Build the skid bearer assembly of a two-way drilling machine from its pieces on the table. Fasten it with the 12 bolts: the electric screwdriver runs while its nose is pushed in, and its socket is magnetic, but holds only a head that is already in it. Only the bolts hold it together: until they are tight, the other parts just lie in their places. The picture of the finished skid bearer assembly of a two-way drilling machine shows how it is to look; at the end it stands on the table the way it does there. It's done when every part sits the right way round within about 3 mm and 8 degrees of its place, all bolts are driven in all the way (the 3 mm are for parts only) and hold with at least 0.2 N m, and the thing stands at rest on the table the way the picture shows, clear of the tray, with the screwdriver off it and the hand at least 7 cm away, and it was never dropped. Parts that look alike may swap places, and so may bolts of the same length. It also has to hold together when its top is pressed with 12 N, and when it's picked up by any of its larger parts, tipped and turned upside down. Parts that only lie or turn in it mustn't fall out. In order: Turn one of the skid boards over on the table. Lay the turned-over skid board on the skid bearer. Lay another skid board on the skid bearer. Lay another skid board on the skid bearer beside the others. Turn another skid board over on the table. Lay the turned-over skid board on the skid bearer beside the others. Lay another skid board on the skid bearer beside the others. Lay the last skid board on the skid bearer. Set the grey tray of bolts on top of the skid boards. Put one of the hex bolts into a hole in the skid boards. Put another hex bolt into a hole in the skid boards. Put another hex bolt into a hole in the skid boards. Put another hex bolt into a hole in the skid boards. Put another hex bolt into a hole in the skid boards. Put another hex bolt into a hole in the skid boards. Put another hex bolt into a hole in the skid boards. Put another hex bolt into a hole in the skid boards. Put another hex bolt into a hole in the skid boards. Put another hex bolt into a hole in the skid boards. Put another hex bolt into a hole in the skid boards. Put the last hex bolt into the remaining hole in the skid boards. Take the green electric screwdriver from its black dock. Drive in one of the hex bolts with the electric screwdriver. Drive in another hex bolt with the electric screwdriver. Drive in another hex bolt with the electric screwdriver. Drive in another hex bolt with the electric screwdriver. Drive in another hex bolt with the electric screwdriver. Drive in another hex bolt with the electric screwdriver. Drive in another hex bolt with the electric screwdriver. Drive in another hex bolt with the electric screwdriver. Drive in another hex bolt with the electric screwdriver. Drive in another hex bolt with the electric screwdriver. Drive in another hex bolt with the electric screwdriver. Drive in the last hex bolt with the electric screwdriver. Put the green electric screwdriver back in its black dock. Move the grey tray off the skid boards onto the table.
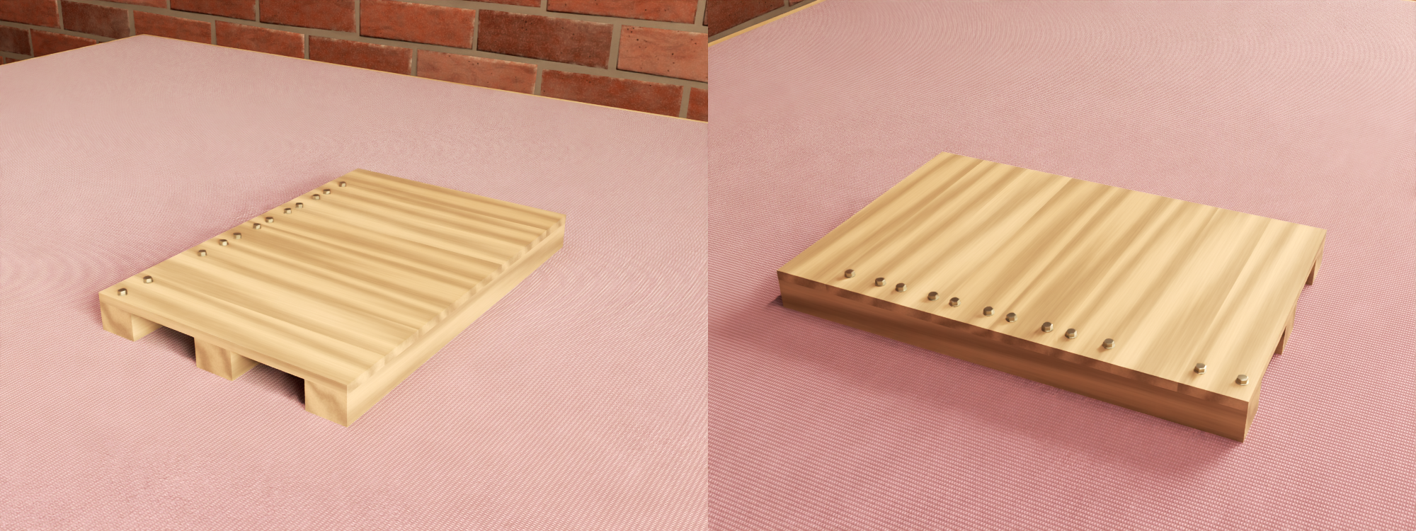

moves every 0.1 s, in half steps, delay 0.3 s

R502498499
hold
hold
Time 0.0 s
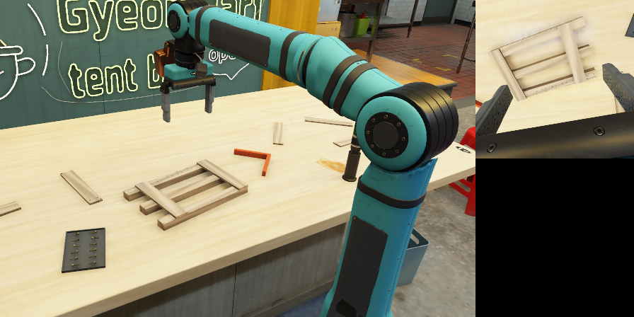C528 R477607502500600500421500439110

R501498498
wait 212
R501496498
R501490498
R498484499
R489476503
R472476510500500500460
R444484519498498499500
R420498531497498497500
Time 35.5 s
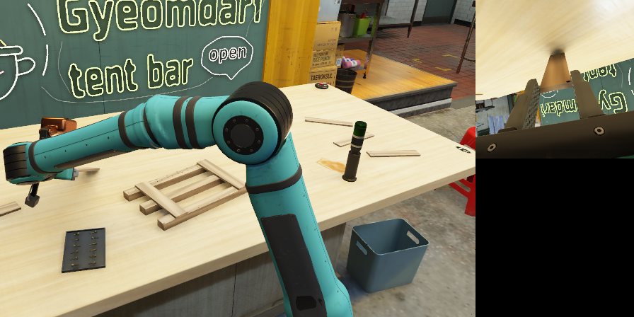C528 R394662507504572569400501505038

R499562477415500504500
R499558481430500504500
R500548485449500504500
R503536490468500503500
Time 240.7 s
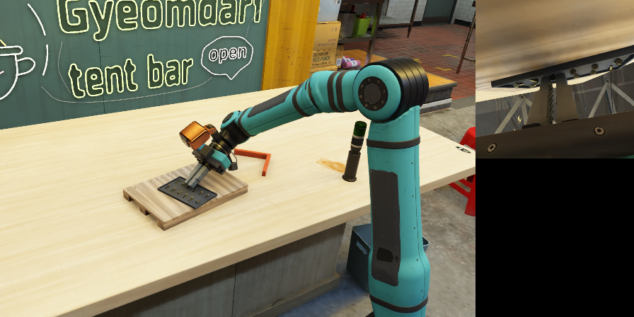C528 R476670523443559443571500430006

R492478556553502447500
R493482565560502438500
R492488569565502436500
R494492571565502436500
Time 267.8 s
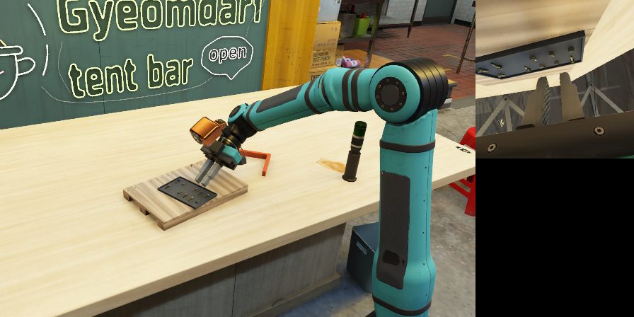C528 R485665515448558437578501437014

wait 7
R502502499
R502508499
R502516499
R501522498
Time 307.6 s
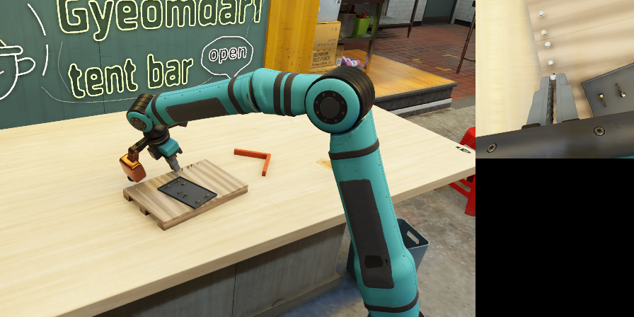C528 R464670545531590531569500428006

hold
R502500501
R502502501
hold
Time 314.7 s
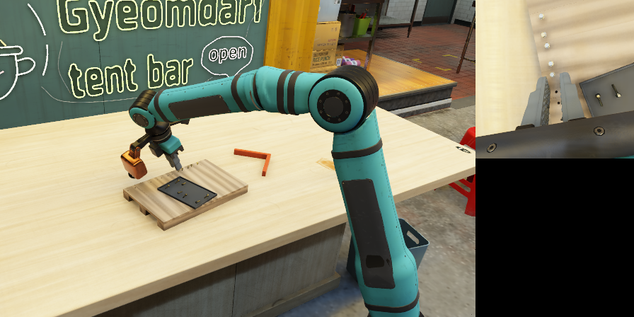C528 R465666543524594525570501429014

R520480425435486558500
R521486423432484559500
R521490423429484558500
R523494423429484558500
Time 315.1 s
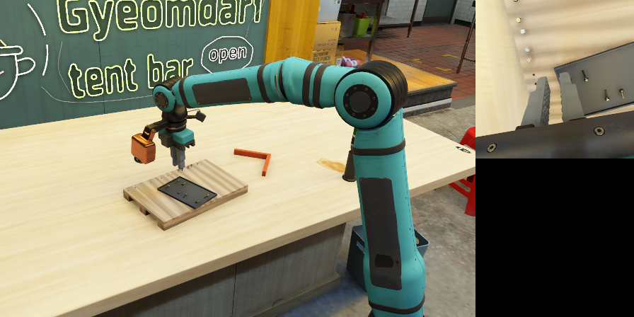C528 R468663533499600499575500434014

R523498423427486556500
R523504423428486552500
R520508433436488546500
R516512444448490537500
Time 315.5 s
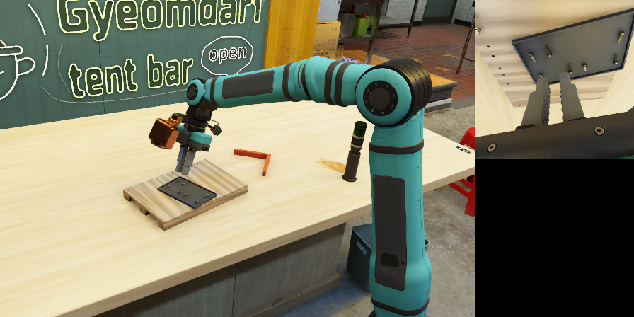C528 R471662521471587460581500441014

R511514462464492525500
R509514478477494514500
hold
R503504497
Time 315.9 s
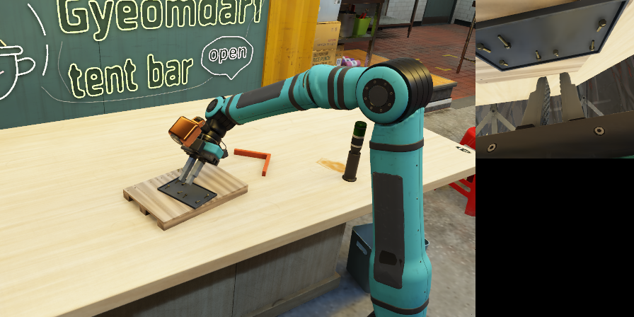C528 R474664511457562434584501446014

hold
hold
hold
hold
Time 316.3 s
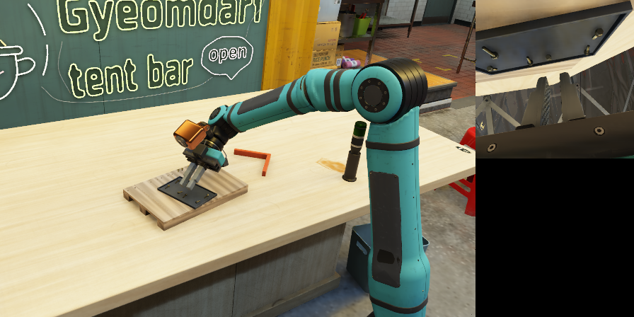C528 R474665510457557430585500448014

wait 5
R502500499
R502502499
R501508498
R501516498
R501520498
R501522498
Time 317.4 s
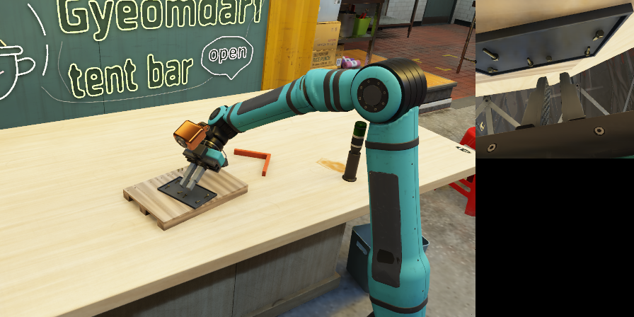C528 R474666510457557430585500448014

R501518498
R501516498
R502510499
R502506499
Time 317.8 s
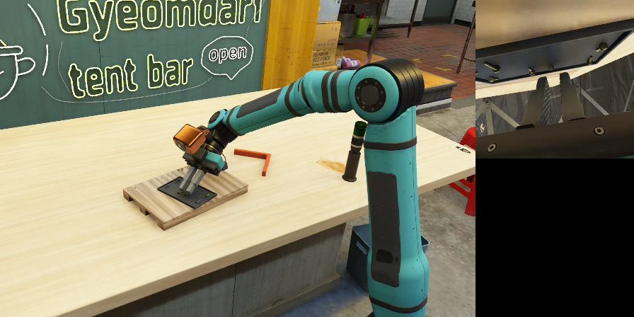C528 R474669510457557430585500448014

hold
R500500500
hold
hold
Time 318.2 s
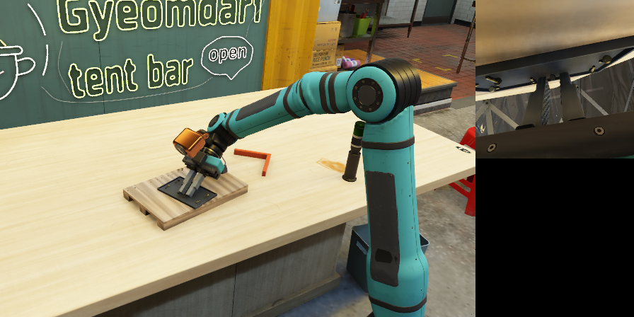C528 R474671510457557430585500448014

hold
hold
hold
hold
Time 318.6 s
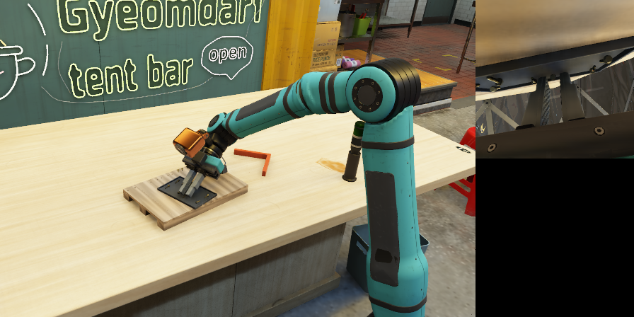C528 R474671510457557430585500448014

R502500499500500500500
R502500499500500500486
hold
hold
R501500498
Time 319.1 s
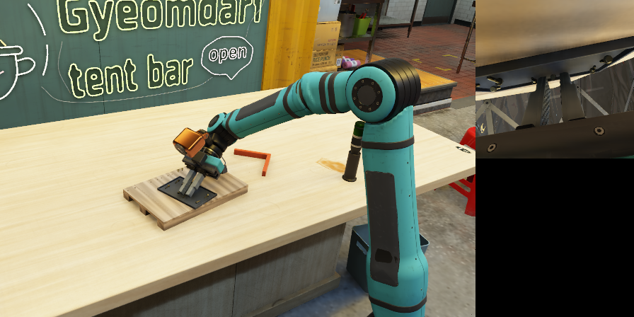C528 R474671510457557430585500448014

hold
hold
hold
hold
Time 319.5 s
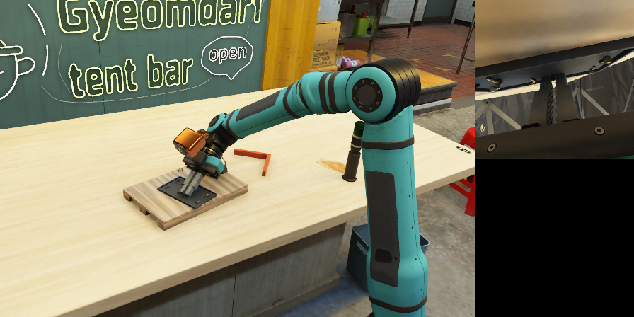C528 R474671510457557430585500448006

hold
hold
hold
hold
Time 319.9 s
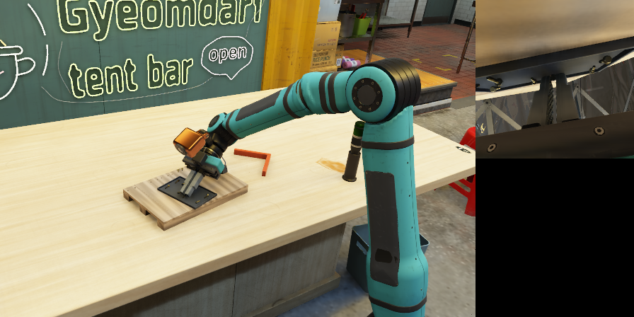C528 R474671510457557430585500448006

hold
hold
hold
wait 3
R501494498
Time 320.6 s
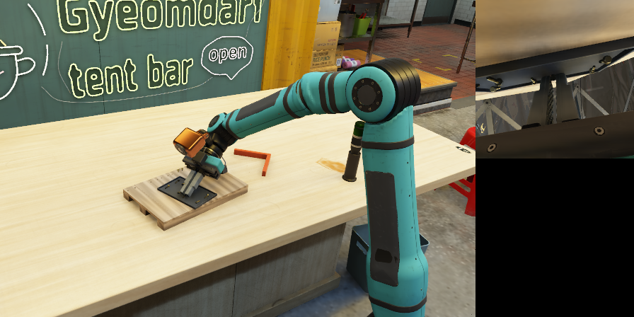C528 R474671510457557430585500448006

R498486499505502497500
R492474506515504492500
R486464519528506483500
R479464536544510471500
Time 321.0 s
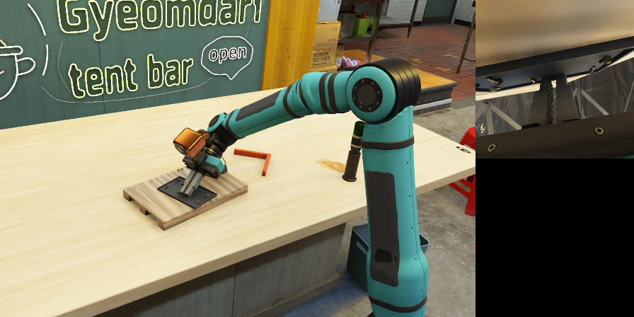C528 R474671510457557430585500448006

R475468549557512461500
R472476559566514453500
R471484564572516448500
R469492570573516444500
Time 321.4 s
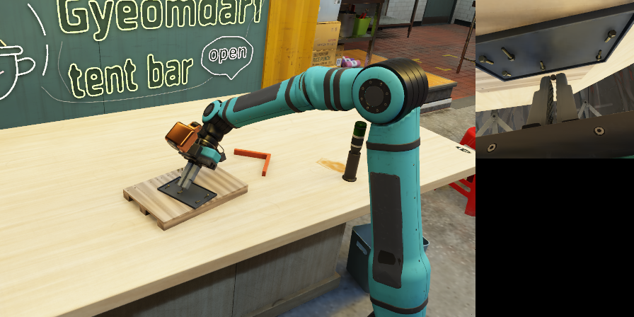C528 R470665516466579449582499443006

R466496571573516442500
R467500570573516442500
R468504568571516442500
R471510562564514444500
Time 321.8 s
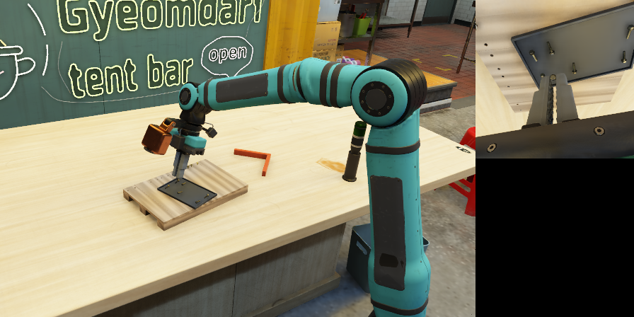C528 R465664527492599488576498436006

R473516557556512450500
R481520544543510461500
R487522530531506472500
R495518515
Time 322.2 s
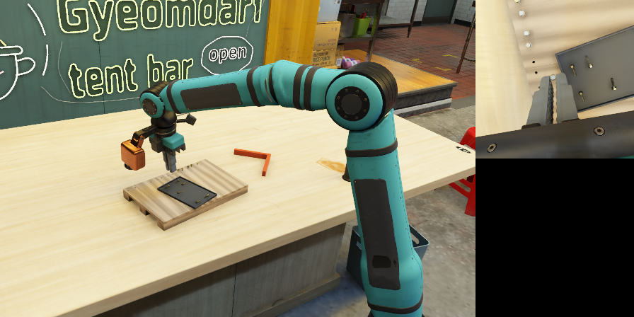C528 R460666536519596519571500430006

R498510506
R502504501
hold
hold
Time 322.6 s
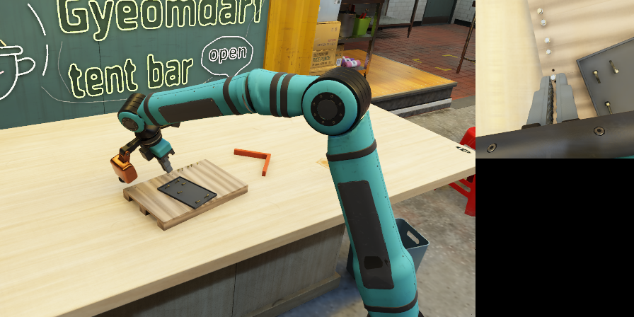C528 R458669540531590531569501428006

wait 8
R504498501
R505500504
R508502507
R510502507
R510504507
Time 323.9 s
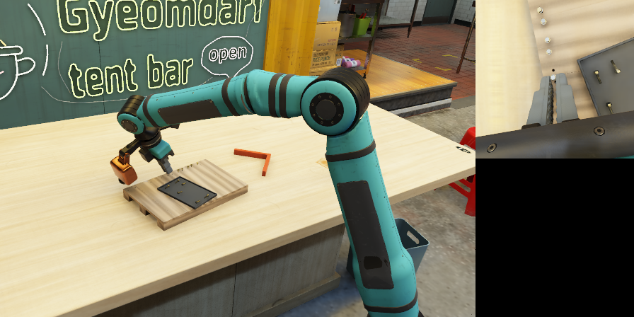C528 R459670540531590531569501428006

R508506507
hold
R504504501
R502502499
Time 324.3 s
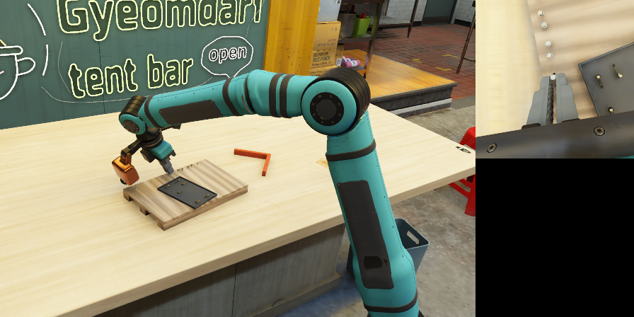C528 R460671541531590531569501428006

R502502499
hold
R502500501
hold
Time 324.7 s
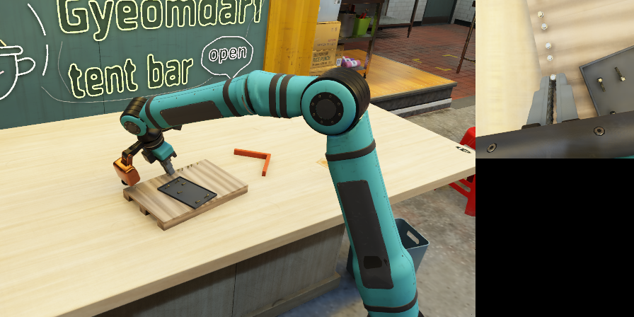C528 R460672541531590531569501428006

R504500501
hold
R502502499
R502502499
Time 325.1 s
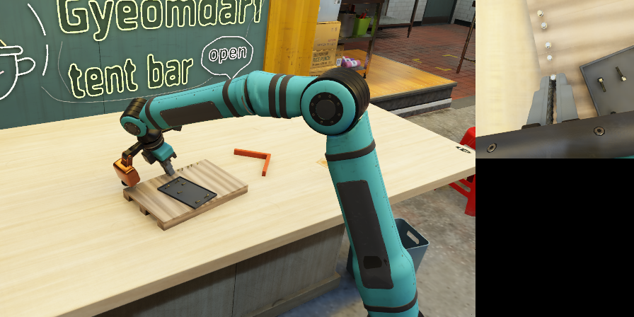C528 R460672541531590531569501428006

hold
hold
R502500499
hold
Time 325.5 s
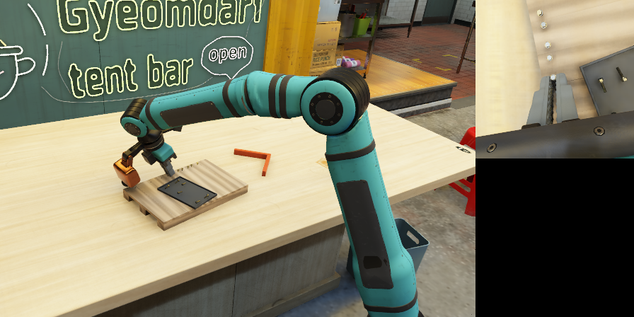C528 R460673541531590531569501428006

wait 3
R502500499500500500514
R502500499500500500508
hold
hold
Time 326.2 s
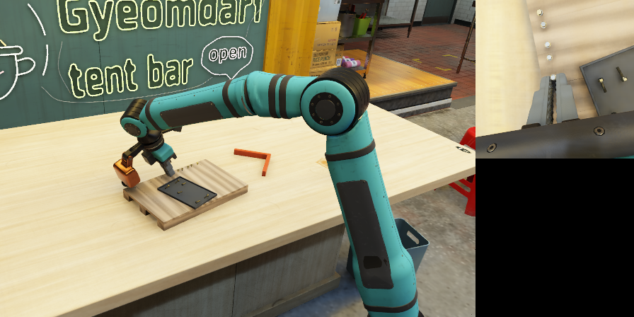C528 R460673541531590531569501428006

hold
hold
hold
hold
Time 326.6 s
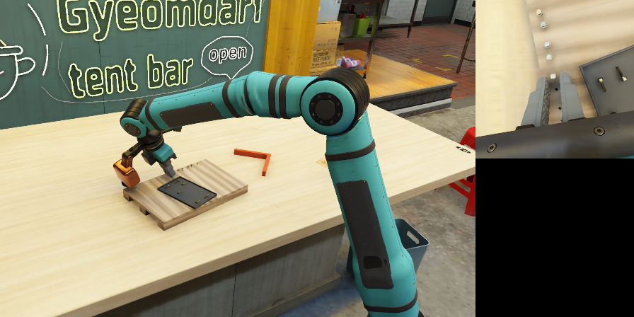C528 R460673541531590531569501428014

hold
hold
hold
hold
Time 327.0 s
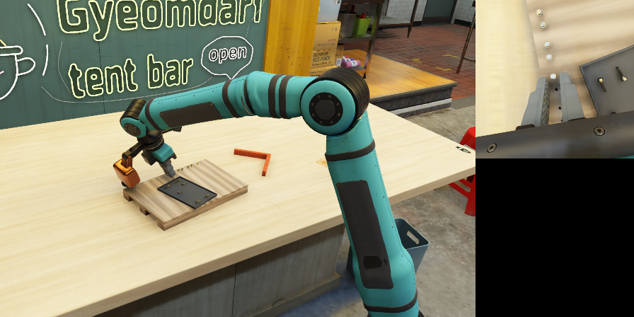C528 R460673541531590531569501428014

hold
hold
hold
hold
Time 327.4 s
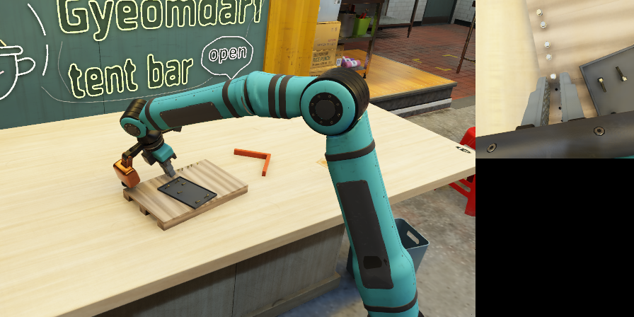C528 R460673541531590531569501428014

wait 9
R502496501
R502490499
R502480499
R502470499499502502500
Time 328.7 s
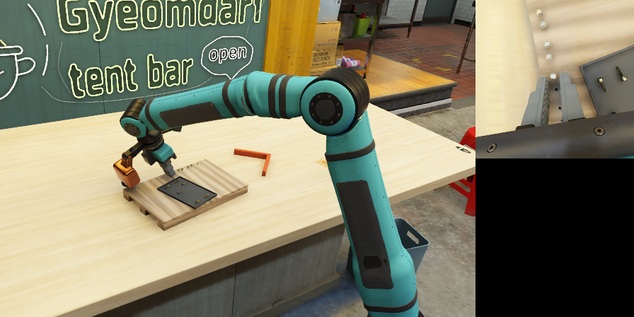C528 R460673541531590531569501428014

R504464499497508503500
R507464498494518507500
R510468495490536514500
R511472491487550521500
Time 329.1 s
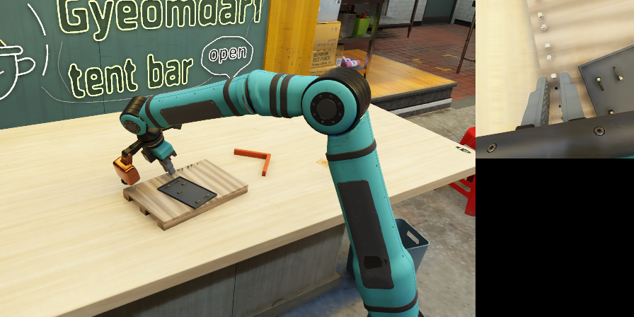C528 R460669541531590530568501427014

R512480489485564529500
R512484487485572535500
R514488487489578538500
R515488486493578539500
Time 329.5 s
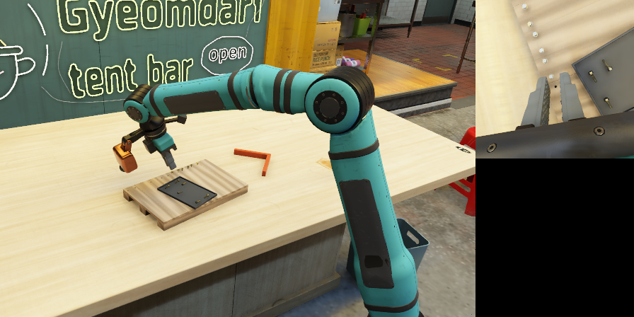C528 R461665540527595517549502413014

R515488486496578541500
R513492485501578540500
R513492485505578541500
R513494485507578540500
